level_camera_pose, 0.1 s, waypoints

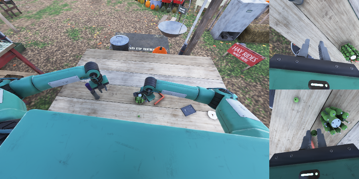R 87 642 307, -3 100 1, -53 -2 85, 17. L -231 570 349, 0 100 0, 88 0 48, 27. Base. Camera 791, 0 85 53, 100 0 0
R522661327497600501447498585017 L442643337500600500588500548027 B500500500

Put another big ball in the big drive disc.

R516661335496600502447497585000
